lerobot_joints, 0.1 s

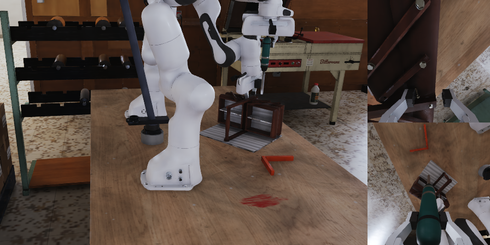R joints 18 -24 10 126 4 78 -49, 434 -150 451, 0 0 -100, -97 26 0, 30. L joints 15 7 19 137 -18 34 -5, 489 89 174, 12 9 -99, 79 60 15, 42. Camera -231 -1581 674, 22 91 -34, 98 -22 3
{"right_j1.pos": 17.8, "right_j2.pos": -24.1, "right_j3.pos": 9.6, "right_j4.pos": 125.7, "right_j5.pos": 4.0, "right_j6.pos": 78.2, "right_j7.pos": -49.4, "right_grip.pos": 38, "left_j1.pos": 14.8, "left_j2.pos": 6.8, "left_j3.pos": 18.5, "left_j4.pos": 137.4, "left_j5.pos": -18.4, "left_j6.pos": 34.3, "left_j7.pos": -4.8, "left_grip.pos": 53}

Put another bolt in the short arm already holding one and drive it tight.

{"right_j1.pos": 17.8, "right_j2.pos": -24.2, "right_j3.pos": 9.5, "right_j4.pos": 125.6, "right_j5.pos": 4.1, "right_j6.pos": 78.3, "right_j7.pos": -49.4, "right_grip.pos": 0, "left_j1.pos": 14.8, "left_j2.pos": 6.8, "left_j3.pos": 18.6, "left_j4.pos": 137.4, "left_j5.pos": -18.4, "left_j6.pos": 34.3, "left_j7.pos": -4.7, "left_grip.pos": 53}
